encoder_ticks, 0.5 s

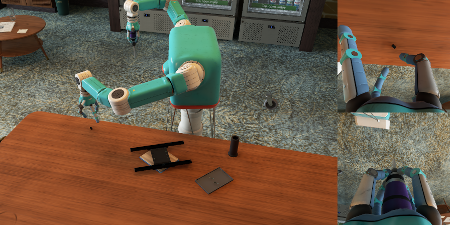R joints 63 95 -46 121 106 -95 83, 355 -392 261, -2 0 -100, 78 -63 -2, 23, tips 0 -15 122, 18 0 122, 0 21 122, -18 0 122. L joints 72 33 -62 72 -104 90 87, 545 155 90, -1 0 -100, 81 59 -1, 37, tips 0 26 123, 95 0 110, 0 -25 124, -95 0 110. Torso joints 414. Base. Camera 126 1620 1156, 0 -81 -58, -100 -1 1
2761,3130,1524,3427,3259,967,2995,23,0,-15,122,18,0,122,0,21,122,-18,0,122,2863,2423,1337,2870,861,3075,3035,37,0,26,123,95,0,110,0,-25,124,-95,0,110,414,0,0,2048

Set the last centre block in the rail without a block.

2763,3130,1525,3427,3259,965,2996,7,0,7,108,-20,4,86,1,-19,89,18,5,92,2823,2406,1315,2824,831,3016,3006,39,0,27,123,96,0,109,0,-26,123,-97,0,108,414,0,0,2048
